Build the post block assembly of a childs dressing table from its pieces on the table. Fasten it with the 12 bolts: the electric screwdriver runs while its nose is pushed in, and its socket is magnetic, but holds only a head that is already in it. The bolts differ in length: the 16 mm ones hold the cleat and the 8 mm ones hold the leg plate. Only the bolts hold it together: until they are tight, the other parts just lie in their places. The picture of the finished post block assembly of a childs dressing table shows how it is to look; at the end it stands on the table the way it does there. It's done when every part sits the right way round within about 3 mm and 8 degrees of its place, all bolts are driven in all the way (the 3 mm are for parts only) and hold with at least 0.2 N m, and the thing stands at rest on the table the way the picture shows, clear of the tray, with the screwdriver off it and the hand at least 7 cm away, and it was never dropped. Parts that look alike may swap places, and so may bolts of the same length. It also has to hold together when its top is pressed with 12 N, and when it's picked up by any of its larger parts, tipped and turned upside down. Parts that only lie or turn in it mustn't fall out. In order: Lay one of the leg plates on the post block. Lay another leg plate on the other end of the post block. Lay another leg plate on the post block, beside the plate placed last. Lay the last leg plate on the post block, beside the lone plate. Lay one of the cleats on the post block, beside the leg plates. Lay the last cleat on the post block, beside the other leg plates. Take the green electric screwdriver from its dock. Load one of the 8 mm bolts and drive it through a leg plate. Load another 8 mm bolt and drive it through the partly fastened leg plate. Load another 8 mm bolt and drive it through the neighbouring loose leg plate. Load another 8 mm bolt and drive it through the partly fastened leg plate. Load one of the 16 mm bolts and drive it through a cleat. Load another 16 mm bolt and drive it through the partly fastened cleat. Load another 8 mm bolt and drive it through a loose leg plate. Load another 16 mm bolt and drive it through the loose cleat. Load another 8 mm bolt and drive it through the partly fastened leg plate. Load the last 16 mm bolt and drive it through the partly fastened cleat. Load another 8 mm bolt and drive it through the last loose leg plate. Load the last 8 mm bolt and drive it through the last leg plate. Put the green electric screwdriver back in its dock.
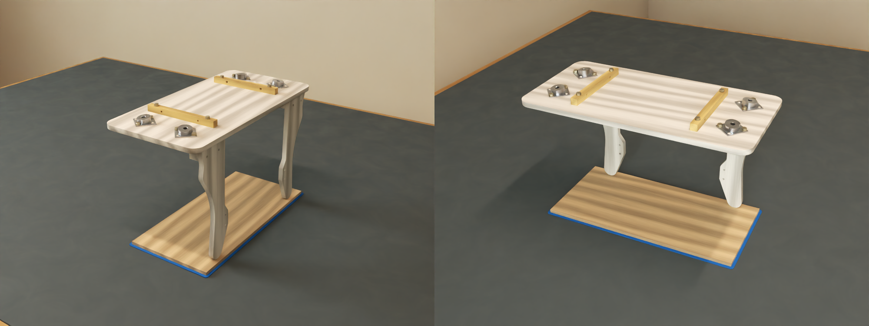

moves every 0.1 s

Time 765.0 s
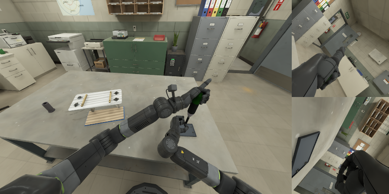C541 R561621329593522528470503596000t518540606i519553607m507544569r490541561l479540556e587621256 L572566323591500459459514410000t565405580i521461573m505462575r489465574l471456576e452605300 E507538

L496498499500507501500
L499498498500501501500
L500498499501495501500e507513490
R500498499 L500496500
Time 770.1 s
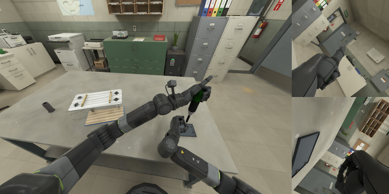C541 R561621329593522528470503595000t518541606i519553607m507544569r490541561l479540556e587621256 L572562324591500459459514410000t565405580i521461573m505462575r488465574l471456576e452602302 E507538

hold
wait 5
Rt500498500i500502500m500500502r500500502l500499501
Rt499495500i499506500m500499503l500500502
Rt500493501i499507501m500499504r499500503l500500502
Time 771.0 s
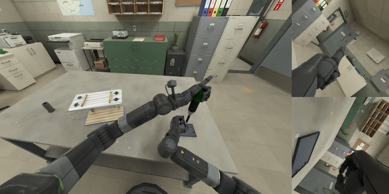C541 R561621329593522528470503595000t517538606i519557607m507543572r490541563l479540557e587621256 L572562324591500459459514410000t565405580i521461573m505462575r488465574l471456576e452602302 E507538

Rm499500502l500500502
Rt500497500i500502500m499501502r500500502
L499497499
Rl500499501 L499496498
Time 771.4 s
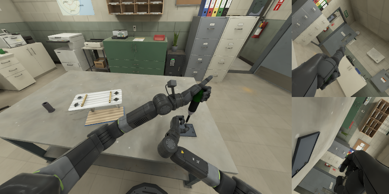C541 R561621329593522528470503595003t518534606i518560608m506544574r490541565l479540559e587621256 L572562324591500459459514410000t565405580i521461573m505462575r488465574l471456576e452602302 E507538

R498498499t500496501i499504500 L499492499
R495498498t499490500i498510500 L499486500
R492497496500499501500t500496500i499504500 L499476504
R491497495498498504500t499494500i499506500 L500464508
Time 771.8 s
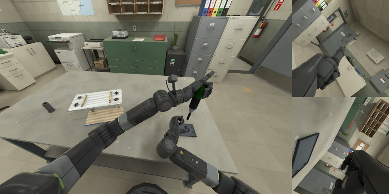C541 R559621329593523529470503595013t517527606i517567608m506544574r490541566l479539559e586622256 L572556325591500459459514410000t565405580i521461573m505462575r488465574l471456576e453600304 E507538

R495498495495497509500t499491501i499509500 L500455512
R506501496492494516500t498488504i498514504 L497451514501499501500
R517504496489491522500t497485511i498516512 L489455515
R526506497487490526500t499485515i499512514 L476466515501498501500
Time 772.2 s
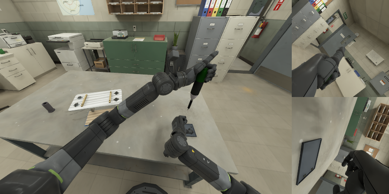C541 R563623327582547533460506592037t515512615i515585617m506544574r490541566l479539559e590621252 L570539331591500459460514410000t565405580i521461573m505462575r488465574l471456576e455590310 E507538

R529507498486489528500t500490511 L462480514500497501500e470489508
R531507499485488530500i500502504 L448490514500496500500
R530508498484488529500 L442496513500496500500
R530508498482489527500 L440499513501497501500
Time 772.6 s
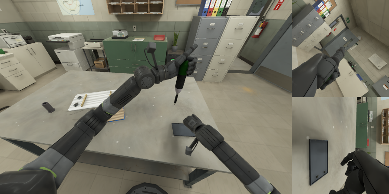C541 R574628327553580530444506583046t515505623i515589624m506544574r490541566l479539559e608614242 L551536337593500464465513407000t565405580i521461573m505462575r488465574l471456576e441588311 E507538

R531508498478490524500 L440499513501497501500e447498492
R532508498475490521500 L440498513501497501500
R530508498473489517500 L442498514501497500500i501500496
R528510498473489514500 L442500514500497500500
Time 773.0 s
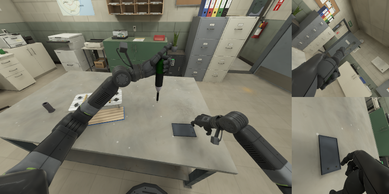C541 R586632326527596505431516570047t515504623i515589624m506544574r490541566l479539559e619602242 L528536343595500469469514406000t565405580i522462573m505462575r488465574l471456576e422588307 E507538

R523511498477491512500 L442500514500497501500
R515514498483494509500 L441499513501497501500i500500496
R508516498490496506500 L440498513501497501500
R503514498 L440499513501497501500
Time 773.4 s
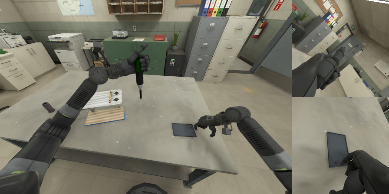C541 R592638325516598486423521560047t515504623i515589624m506544574r490541566l479539559e619600247 L505537349596501473474513404000t565405580i522462573m505462575r488465574l471456576e406588300 E507538

R501509498 L441499514500497501500i500500496
R499504499500500499500 L441500514500496500500
L441500514500496500500e478501481
L441500513501497501500i500500495
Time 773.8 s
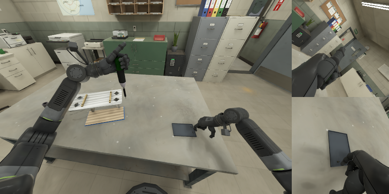C541 R592640325517598486423522560047t515504623i515589624m506544574r490541566l479539559e619600247 L485537354598500478478513403000t565405580i522462572m505462575r488465573l471456576e397589291 E507538

L441499514501497501500
L443499514501497501500
L443499514500497501500
L442499514500496501500
